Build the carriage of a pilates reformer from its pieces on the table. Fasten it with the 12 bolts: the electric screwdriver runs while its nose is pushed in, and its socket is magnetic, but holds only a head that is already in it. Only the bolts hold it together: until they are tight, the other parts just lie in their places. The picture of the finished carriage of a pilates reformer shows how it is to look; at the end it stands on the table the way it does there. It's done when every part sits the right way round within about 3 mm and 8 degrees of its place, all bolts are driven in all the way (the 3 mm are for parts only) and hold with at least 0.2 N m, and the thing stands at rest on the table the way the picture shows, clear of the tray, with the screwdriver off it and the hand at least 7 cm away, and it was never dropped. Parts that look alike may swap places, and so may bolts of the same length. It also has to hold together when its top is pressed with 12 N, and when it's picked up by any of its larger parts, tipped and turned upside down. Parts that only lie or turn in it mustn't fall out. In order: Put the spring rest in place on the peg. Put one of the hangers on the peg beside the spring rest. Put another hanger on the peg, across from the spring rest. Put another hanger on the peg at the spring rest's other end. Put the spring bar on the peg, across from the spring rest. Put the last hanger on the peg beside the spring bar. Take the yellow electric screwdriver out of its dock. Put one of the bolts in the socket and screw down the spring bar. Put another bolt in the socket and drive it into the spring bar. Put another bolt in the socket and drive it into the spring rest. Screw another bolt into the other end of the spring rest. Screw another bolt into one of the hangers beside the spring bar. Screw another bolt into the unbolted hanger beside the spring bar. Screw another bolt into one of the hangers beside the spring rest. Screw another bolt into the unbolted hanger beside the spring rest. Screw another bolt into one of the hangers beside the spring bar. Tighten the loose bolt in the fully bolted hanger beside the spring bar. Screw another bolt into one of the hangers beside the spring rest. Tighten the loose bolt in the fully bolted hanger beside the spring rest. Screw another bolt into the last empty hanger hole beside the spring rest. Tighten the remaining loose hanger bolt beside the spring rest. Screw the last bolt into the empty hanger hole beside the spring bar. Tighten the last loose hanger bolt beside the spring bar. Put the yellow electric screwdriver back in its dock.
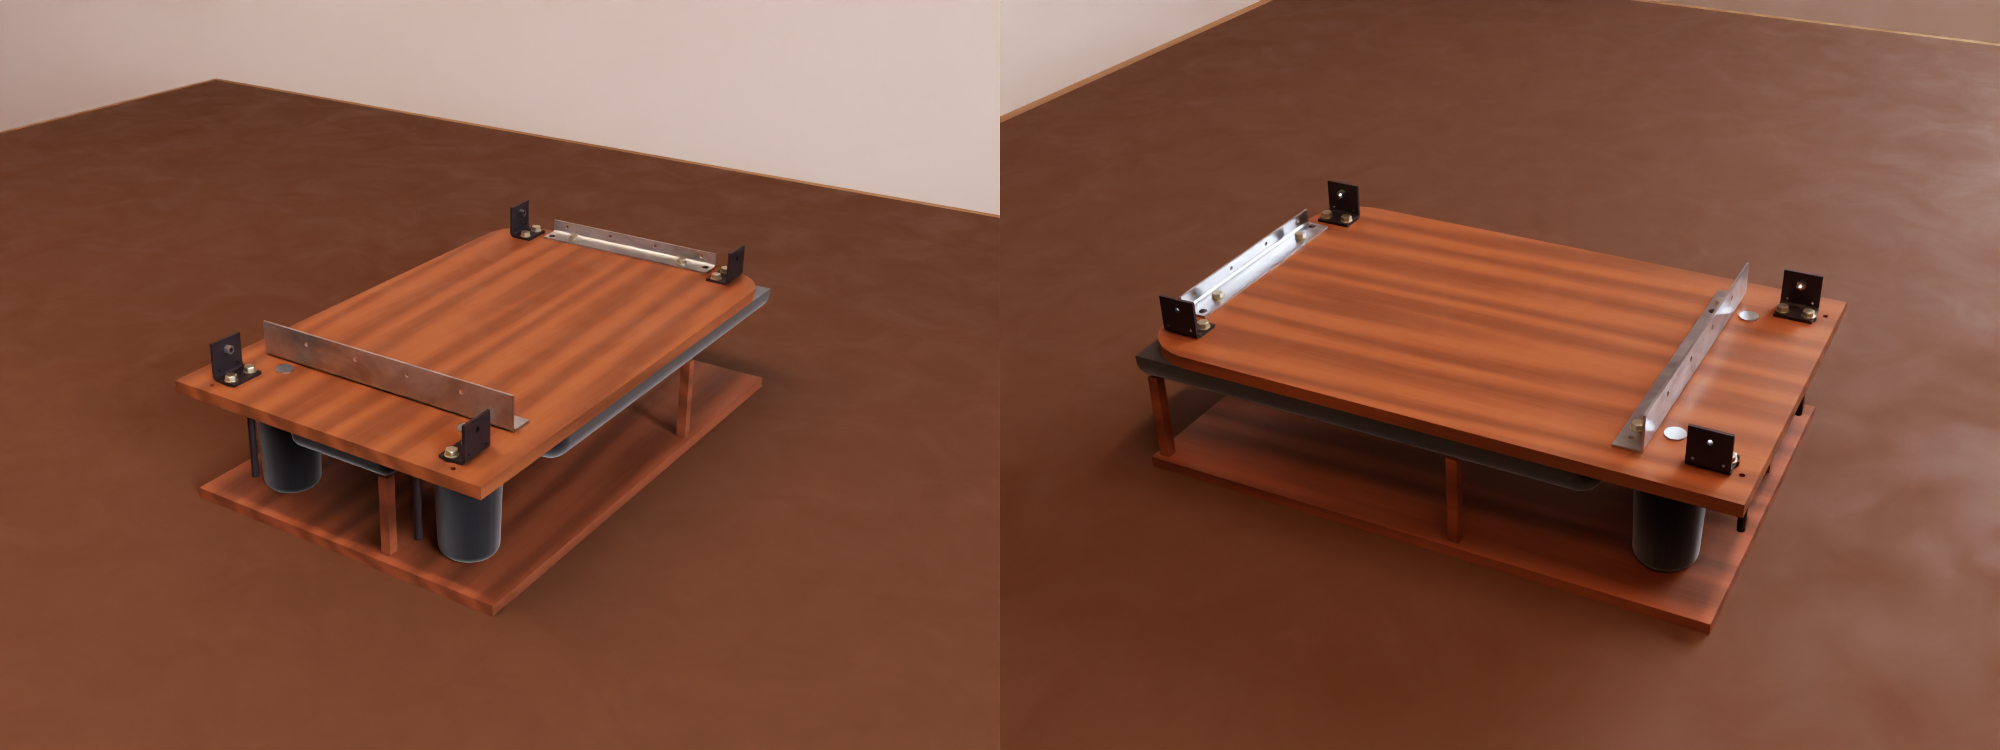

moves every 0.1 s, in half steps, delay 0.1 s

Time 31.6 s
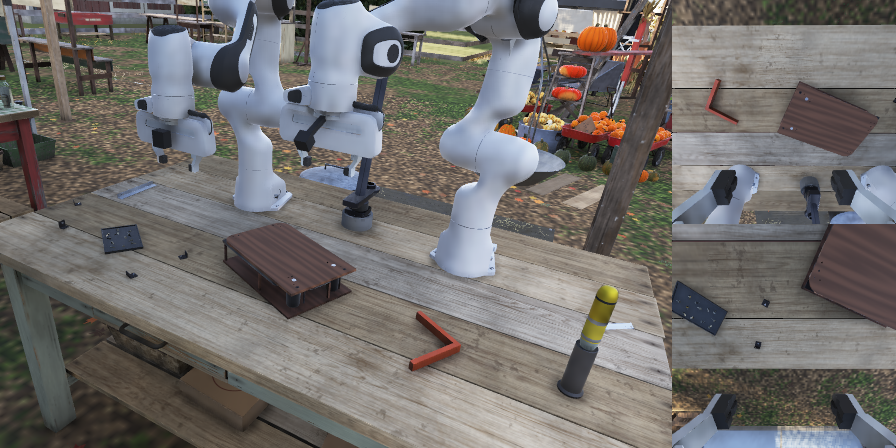C526 R416594504500600500589500455080e444499612 L501575462501600500411501546080e595500533

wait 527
L503500500500498500497
L514500499500492500500
L530500496500486500490
L553504486500476500500
L572508478500470500494
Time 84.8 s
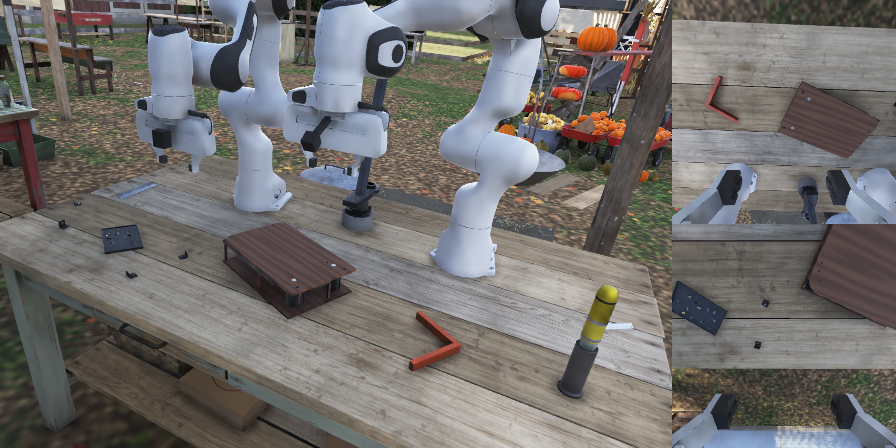C526 R416594504500600500589500455080e444499612 L504575462501600499409501541070e597499535

L587512471500466500500
L593514469502466499494
L598516465502466499500
L600518465500468500494
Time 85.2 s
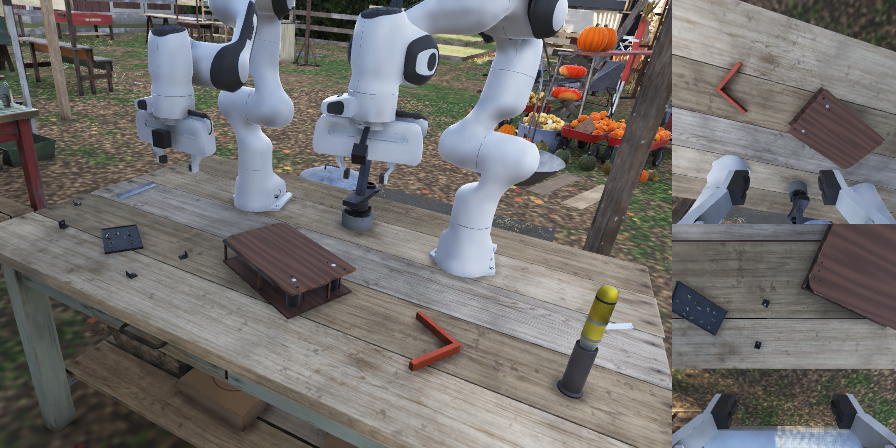C526 R416594504500600500589500455080e444499612 L521577457501600500402501518058e603499540

L603520468500468500500
L603524471502468499494
L602524474502468499500
L601526475499468498494
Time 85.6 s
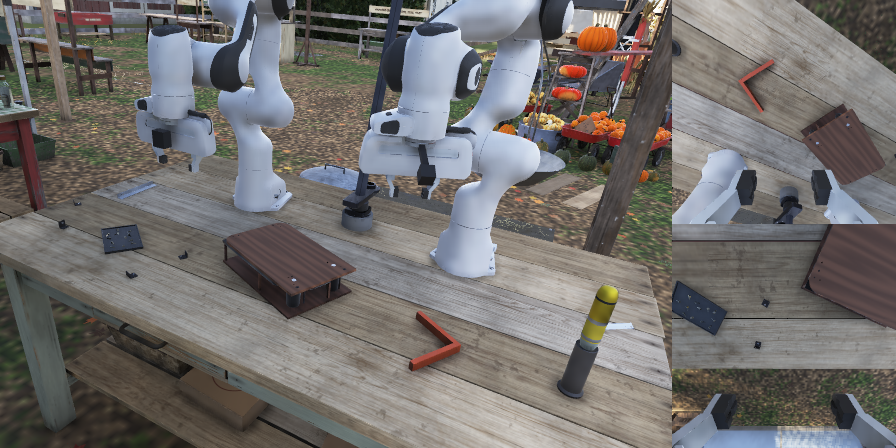C526 R416594504500600500589500455080e444499612 L543582450501600501400501494046e608500546

L602526479499468498500
L603528481502468499494
L604528485500470500500
L605530490500470497494
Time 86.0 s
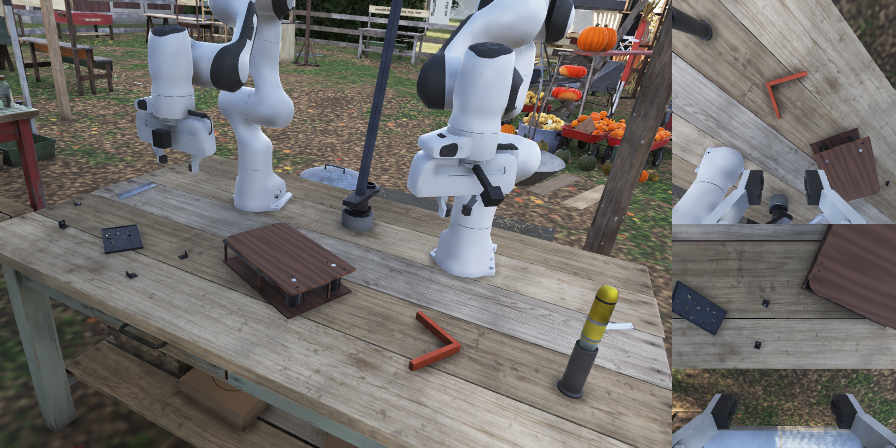C526 R416594504500600500589500455080e444499612 L567588445500600502405501468034e611501551

L606528494500468497500
L607530496500468497496
L608530500499470498500
L606530504499470498500
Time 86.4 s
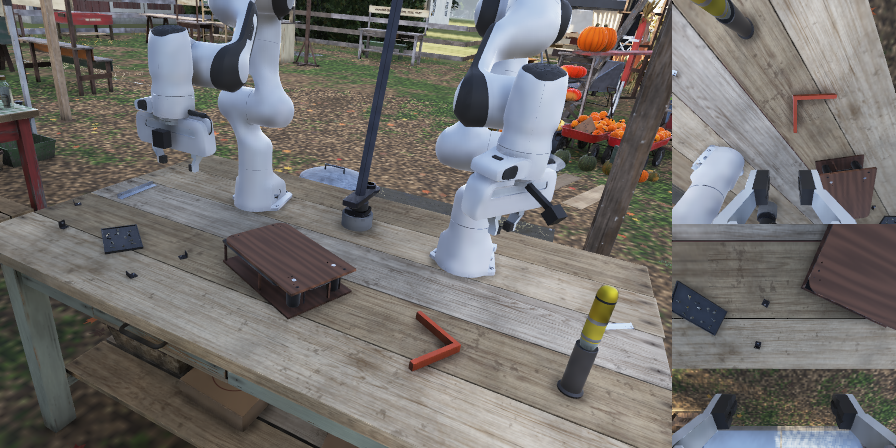C526 R416594504500600500589500455080e444499612 L587594444500600502414501449024e612501553

L603530509500470500500
L600532512502470499500
L599530515500470497500
L601528516500470497500
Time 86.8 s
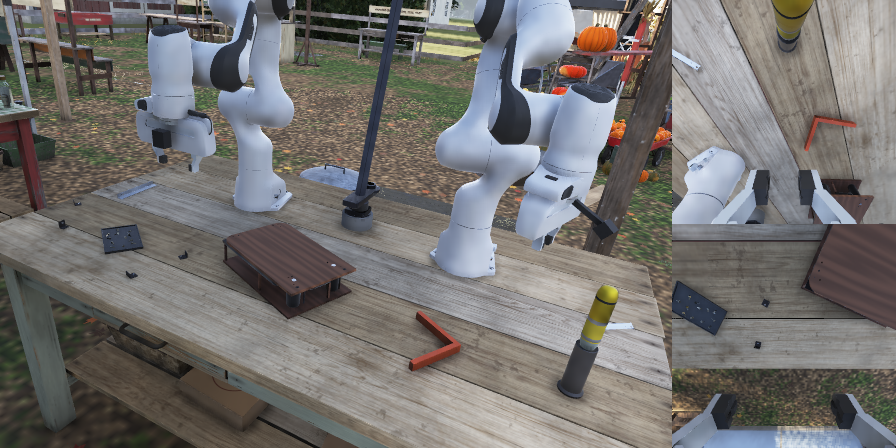C526 R416594504500600500589500455080e444499612 L609600446500600503427501431024e611502555

L599530523500470497500
L598532529500470497500
L596532530500470497500
L599534530500470497500
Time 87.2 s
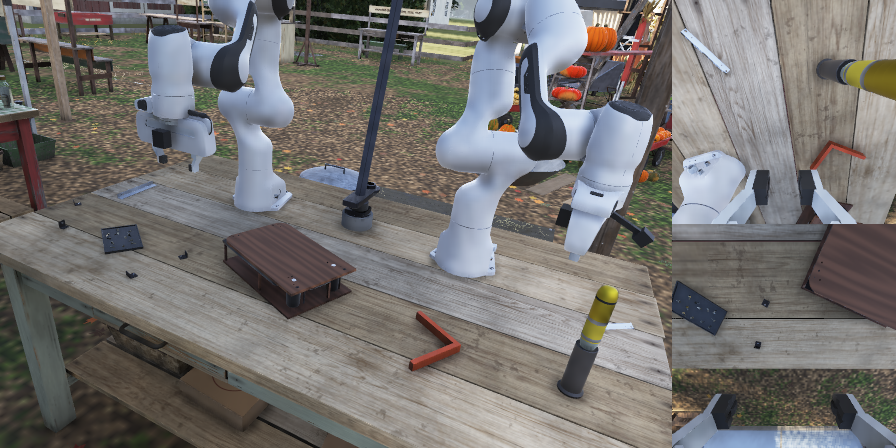C526 R416594504500600500589500455080e444499612 L630607451500600503444502417024e610502554

L598536532500470497500
L596538536502470499500
L594540537502470499500
L594540537500470497500
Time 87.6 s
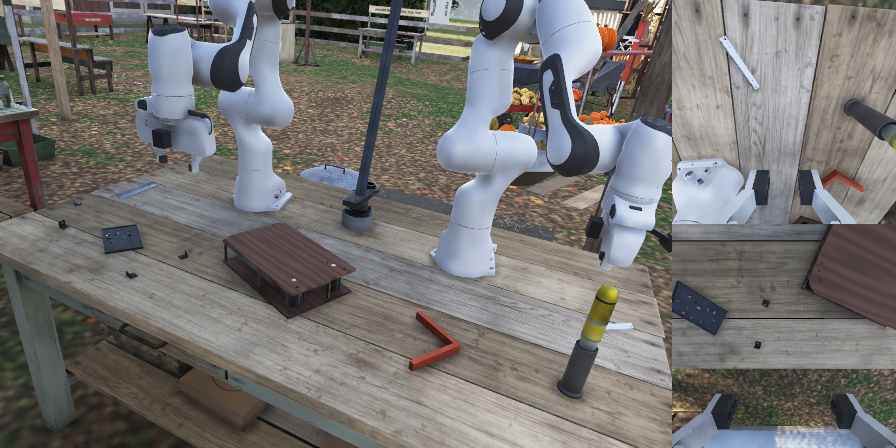C526 R416594504500600500589500455080e444499612 L650614458499600503464503407024e610501549

L593542538500470497500
L591546539500470497500
L588550542500468497500
L584554543500466497500
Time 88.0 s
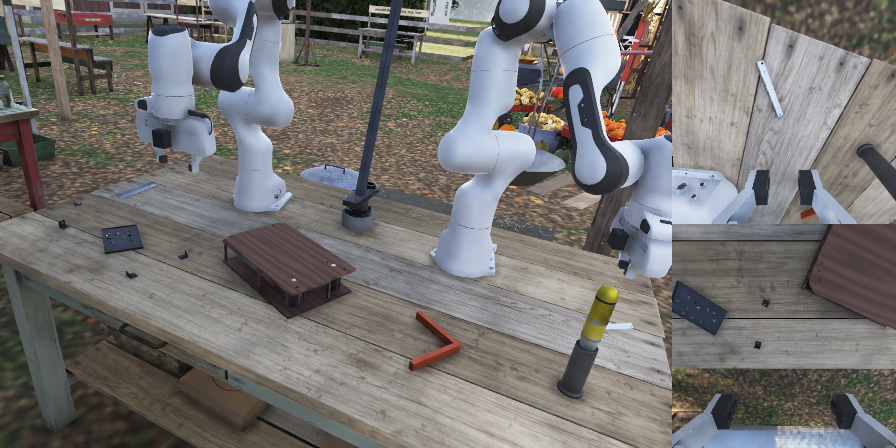C526 R416594504500600500589500455080e444499612 L670623467499600503485503401024e614500539

L569566537500464497500
L552580530502466496500
L528592516502478496500
L511592504
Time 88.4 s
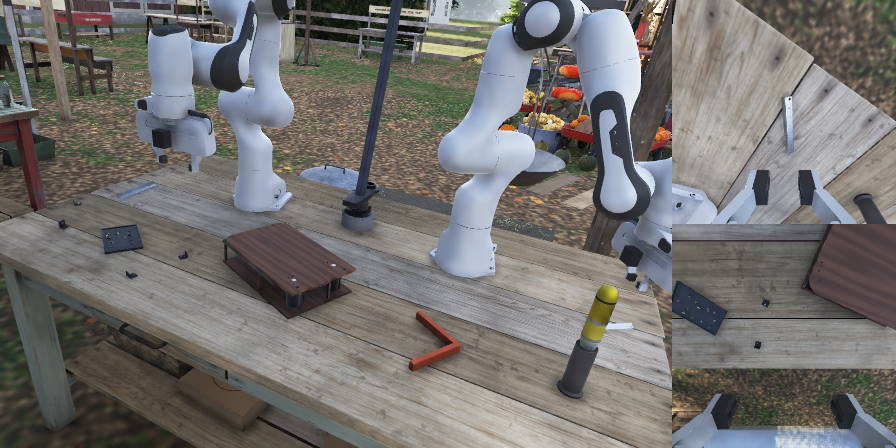C526 R416594504500600500589500455080e444499612 L684637475499600503511504401024e620503520

L500578500
L497556500
L499528498500500500500
hold
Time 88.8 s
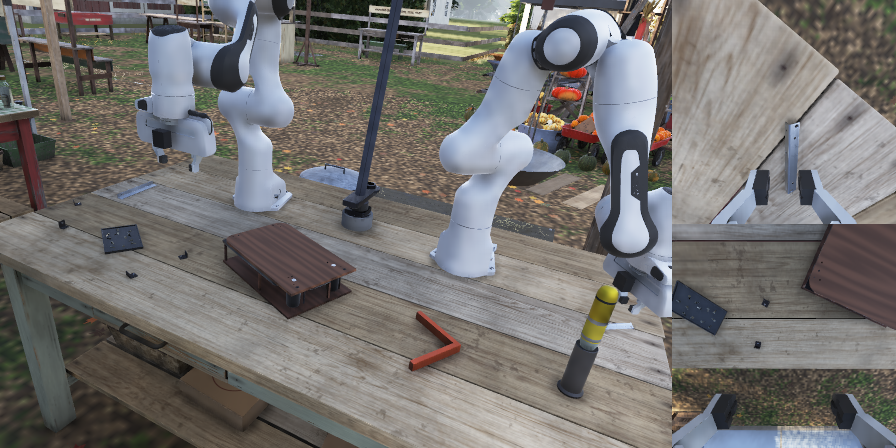C526 R416594504500600500589500455080e444499612 L685653476499600503515504401024e626510502

hold
hold
hold
hold
hold
L500500500
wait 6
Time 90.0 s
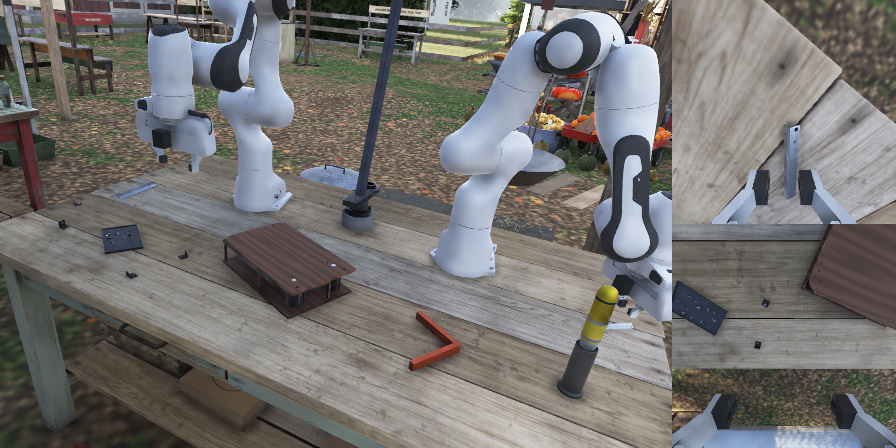C526 R416594504500600500589500455080e444499612 L685654476499600504515504401024e626511501

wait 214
L500504497
L502512493502500499500
L504522492
L504528492
L502528496
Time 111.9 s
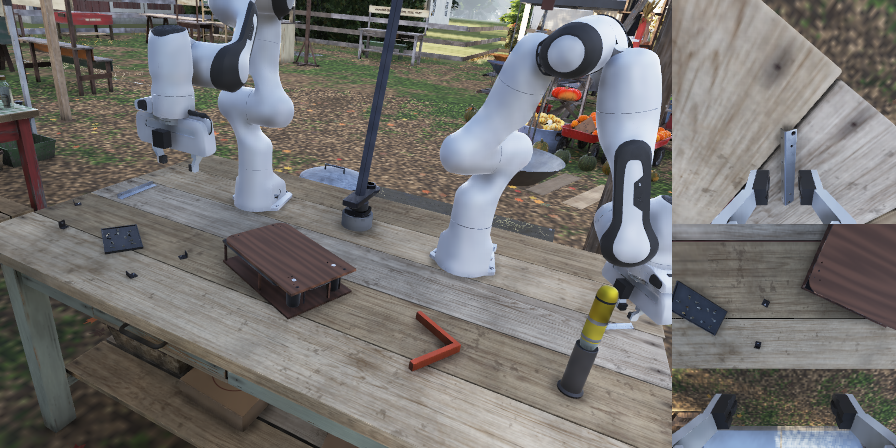C526 R416594504500600500589500455080e444499612 L685656474499600504515504401024e627513499

L499524498
L500518500500500500500
L501514502
L500510500
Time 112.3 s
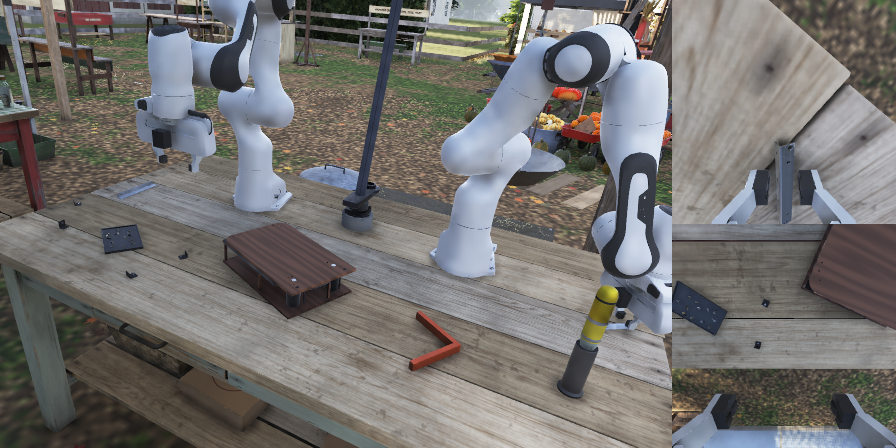C526 R416594504500600500589500455080e444499612 L686662474499600505515505401024e631517494

L502506499
L502504499
L500504500
hold
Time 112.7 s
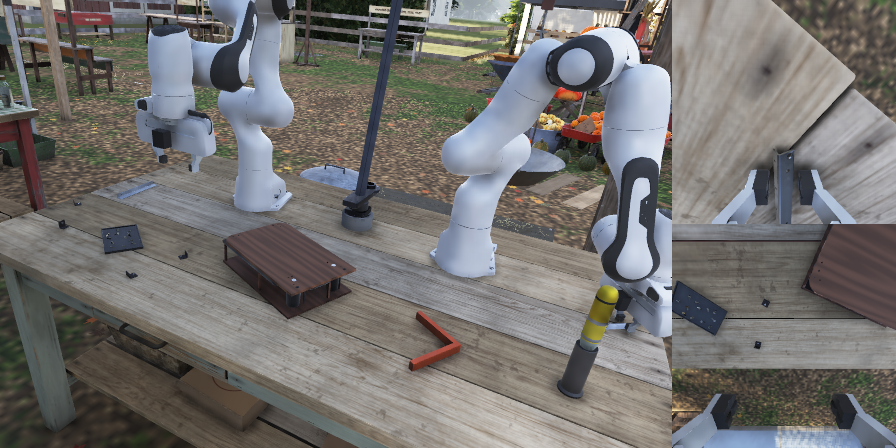C526 R416594504500600500589500455080e444499612 L686663474499600504515504401024e632517494

L500502500
hold
L501502502
L503502500
L502504499
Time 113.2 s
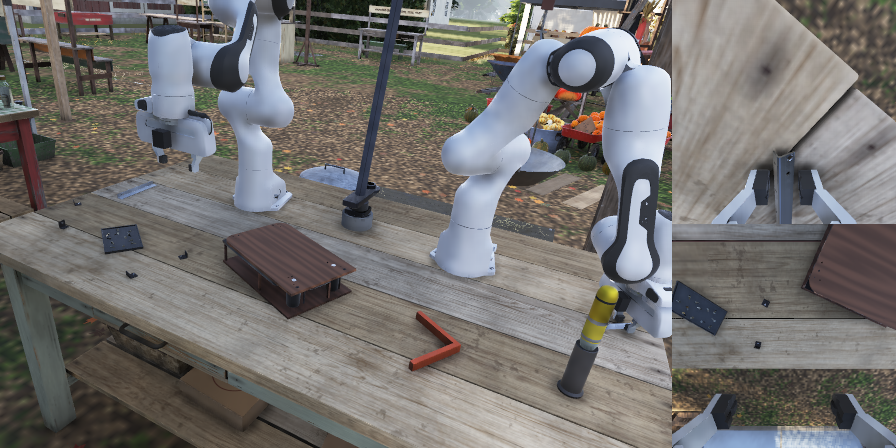C526 R416594504500600500589500455080e444499612 L686663474499600504515504401024e632518494

hold
L500502500
hold
L498504501
L498506501
hold
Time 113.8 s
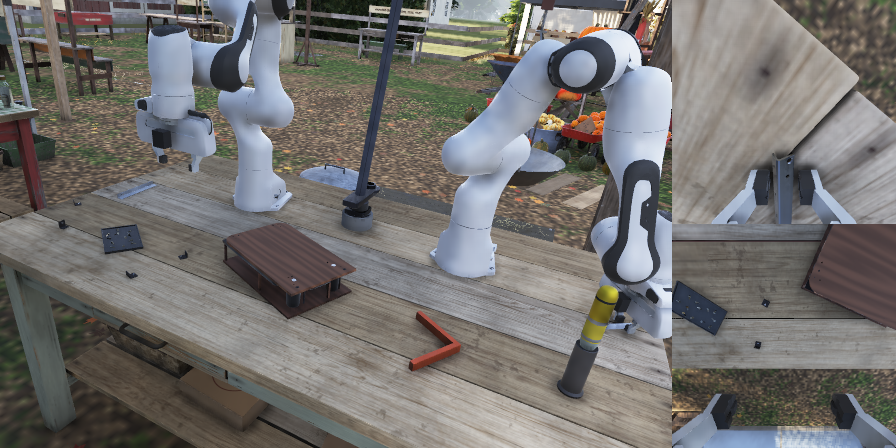C526 R416594504500600500589500455080e444499612 L686664474500600504515504401024e633518493

L498506501503500500497
hold
hold
L500508503500500500497
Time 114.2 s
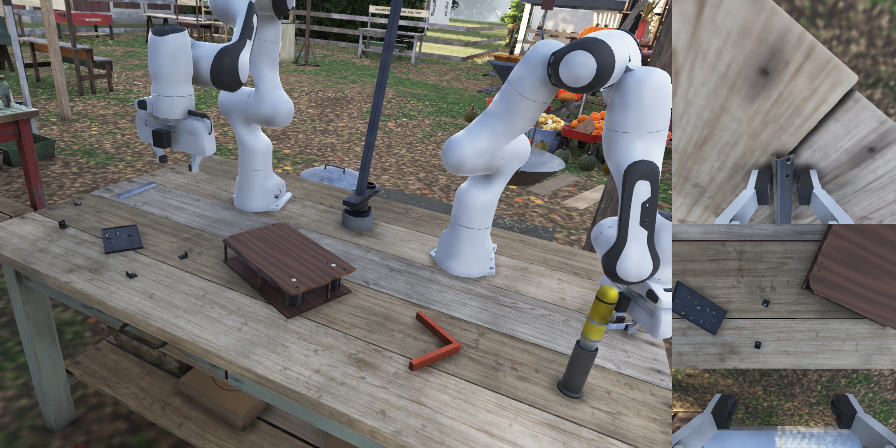C526 R416594504500600500589500455080e444499612 L686664474500600505515505401021e632518493

hold
L500506503503500500497
L500506503503500500500
hold
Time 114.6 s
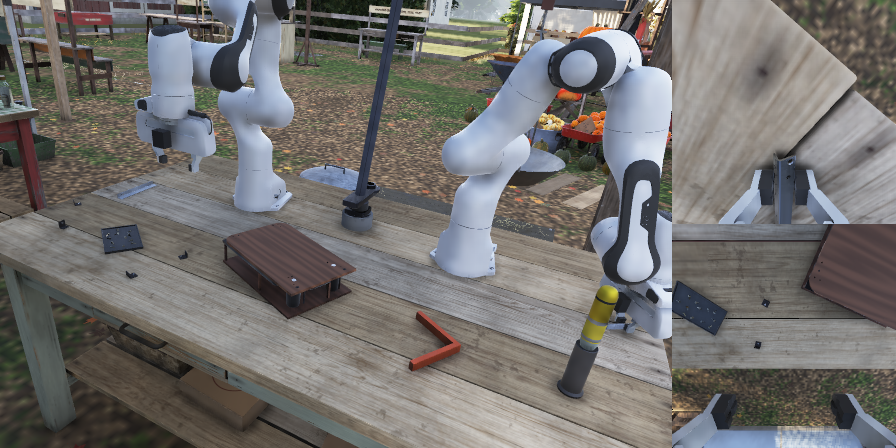C526 R416594504500600500589500455080e444499612 L686664473499600504514504401017e633518493

L500506503500500500497
hold
L500506503503500500496
L500506503503500500508
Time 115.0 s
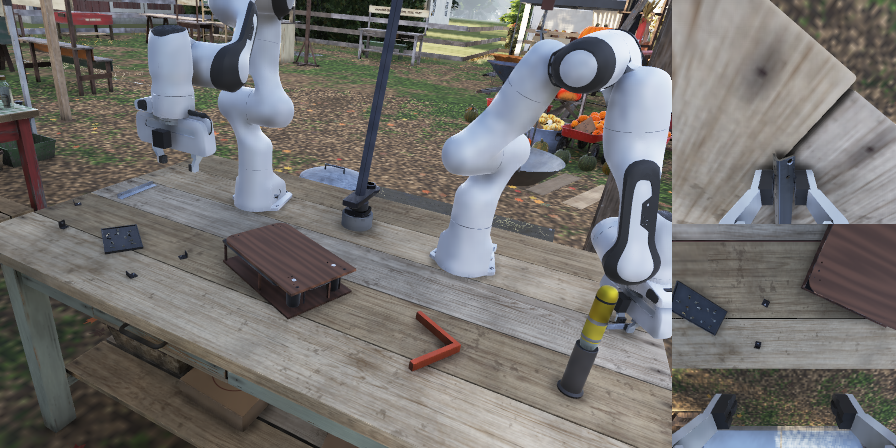C526 R416594504500600500589500455080e444499612 L686664473499600504514504401016e633518493

hold
hold
hold
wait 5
L498506504500498500505
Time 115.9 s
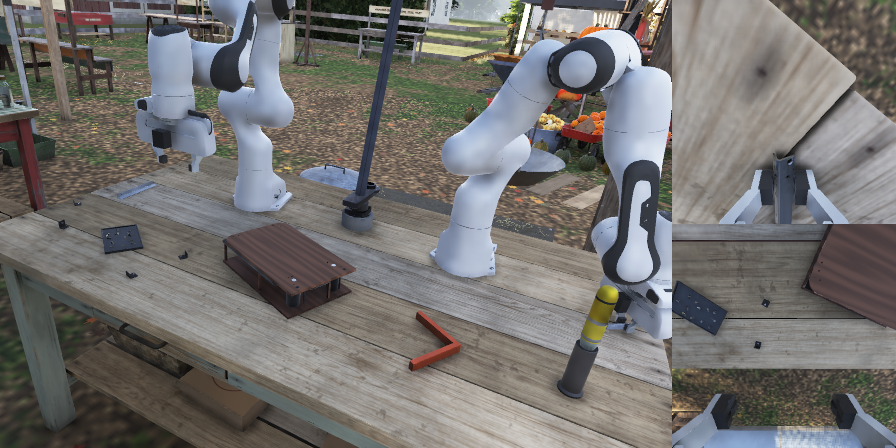C526 R416594504500600500589500455080e444499612 L686664473499600505514505401016e632518493

L498504504
L499500506
L500498503
L500500503500500500492
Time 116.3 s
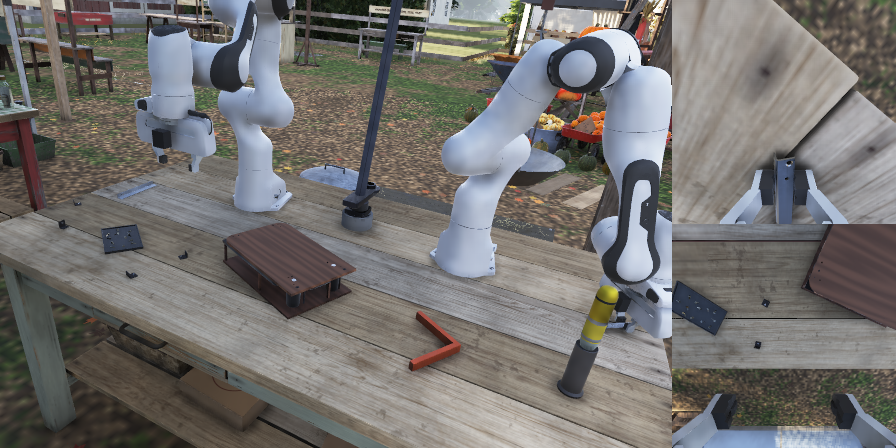C526 R416594504500600500589500455080e444499612 L686664474499600504515504401015e632518493

L500500500500500500495
hold
hold
L500500500500502500490
hold
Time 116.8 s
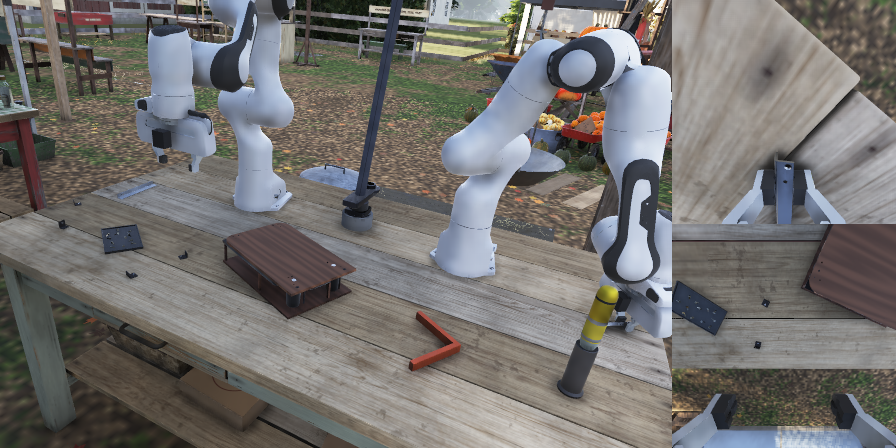C526 R416594504500600500589500455080e444499612 L686664474499600505515505401013e632518493

L500500500500500500500
L499496498
L499492498
L500486500
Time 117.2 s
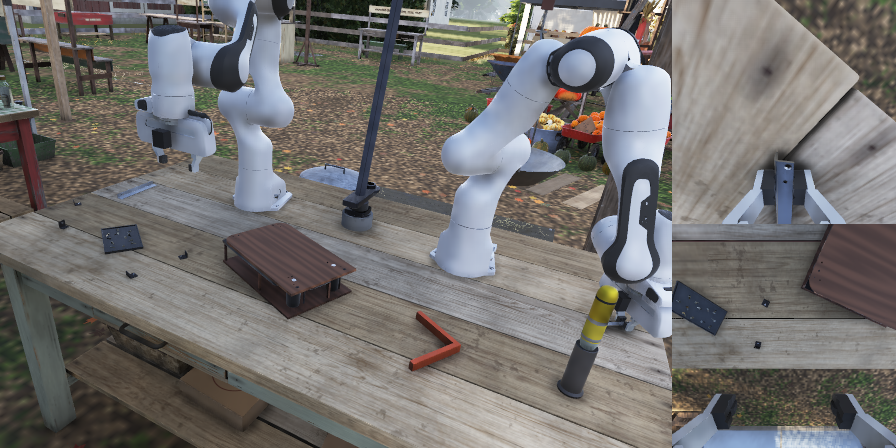C526 R416594504500600500589500455080e444499612 L686663474499600504515505401013e631517494

L501482502
L500476500
L500474500
L501476502
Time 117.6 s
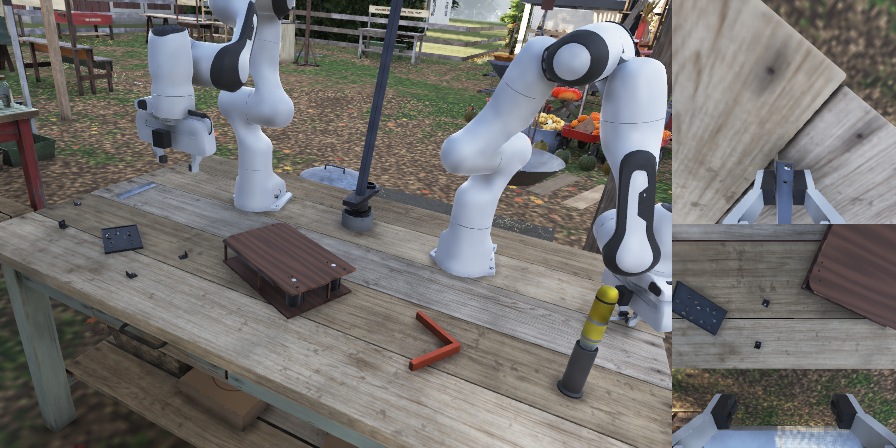C526 R416594504500600500589500455080e444499612 L686659474499600504514504401013e629515496

L500486500
hold
L500500500
hold
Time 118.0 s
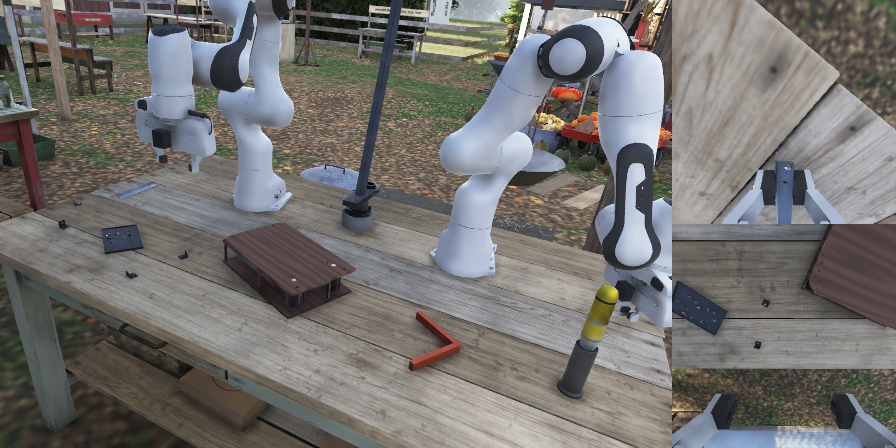C526 R416594504500600500589500455080e444499612 L686656474499600505515505401013e627513498

hold
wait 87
R502500499499502498500 L500492500
R504502499499504496500 L499476498
R510504497497508493492 L489460499504502505500
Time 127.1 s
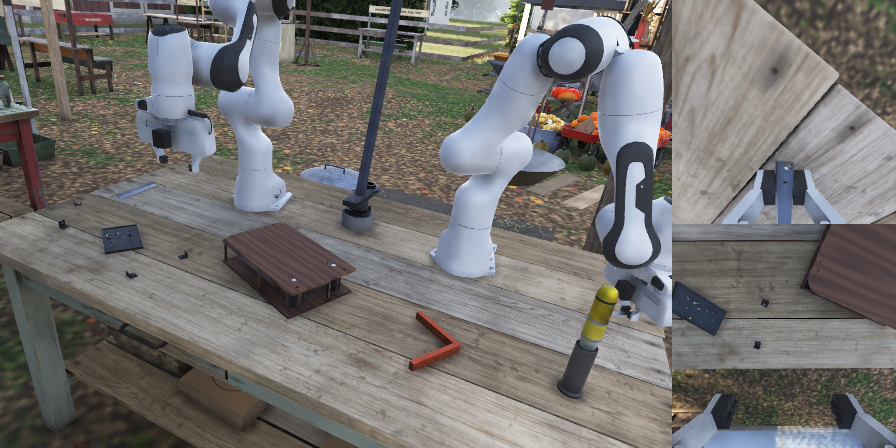C526 R416594504501600500589499454080e444499612 L686654474500600505514505401013e626512499

R515508496496512488500 L467448501509506514500
R519508495495514484484 L442448501513510523500
R522510495494518479500 L417454503514512527500
R525512493493522475490 L401464505514512527500
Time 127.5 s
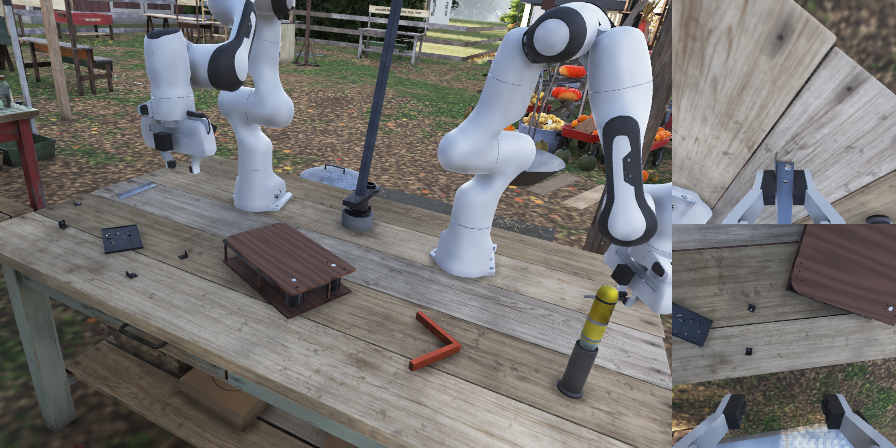C526 R420596503510599496584489446064e444499612 L677645474489599512509512401013e621506508

R528516493493526469500 L393468504511512527500
R529516492494528467489 L390474501510510525500
R529516492495528465500 L389478500510510525500
R529514492498528466490 L388480501510510525500
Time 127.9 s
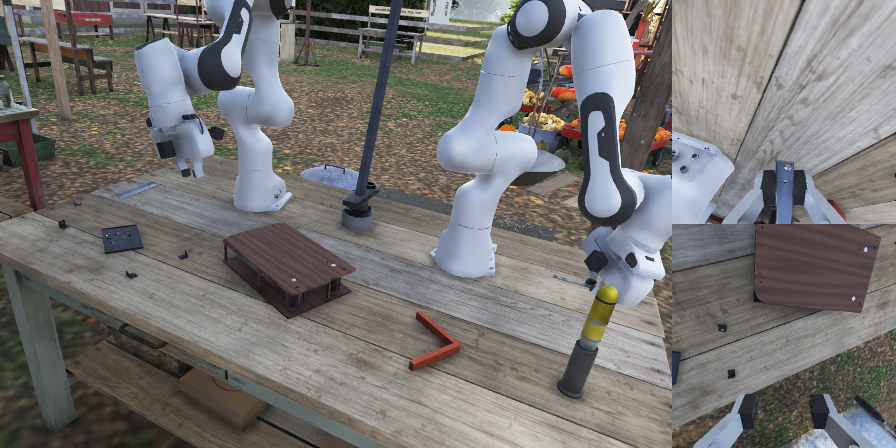C526 R426599501530594488567470432043e443500611 L655639475474594521498521402013e617502521

R529514492499528464500 L388480501509510524500
R529512495500526462489 L389480502509508524500
R529512495501526460500 L388478501509508524500
R528512493504524461489 L387480504507508525500
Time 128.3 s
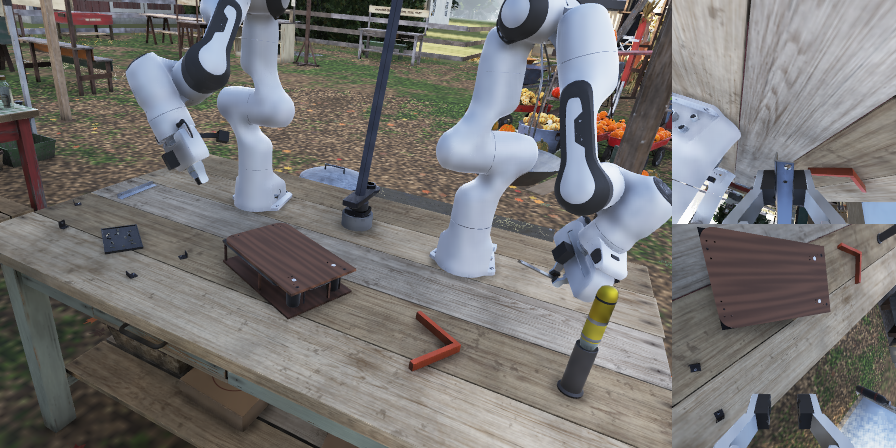C526 R433602500554582478538453420022e441500607 L629634475460586530486527405013e613500530

R528512493507522461500 L386484505507508525500
R528512493507522461500 L387486507507506525500
R527510491507522458500 L389486505506506523500
R525512493509520457500 L389484505506506523500
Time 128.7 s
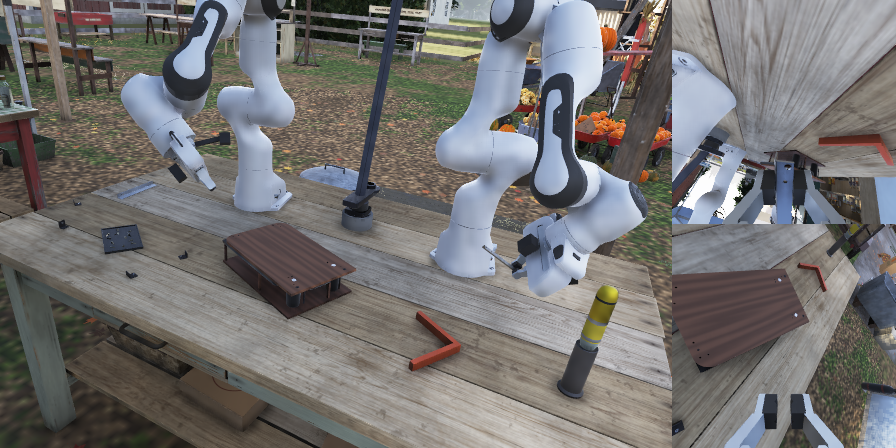C526 R438604498569567472513451414011e439501604 L609631476450579536478528407013e612500532

R525512493510518458500 L387484504506506523500
R526512494510516458500 L387484504505506525500
R526512494512514457500 L389486505506504526500
R526510494513512456500 L390486504505504525500
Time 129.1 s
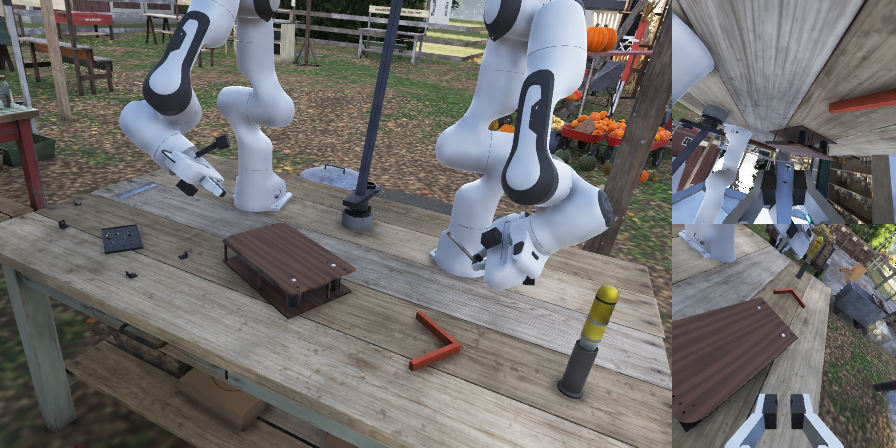C526 R443607497582546466487458410011e436502597 L585628476440568542469528409013e610500531

R528508493513510456500 L389488502505504525500
R528508493513508456500 L386490502505504525500
R529508492513506456500 L386492502506504523500
R528506490513506456500 L387492504505504525500
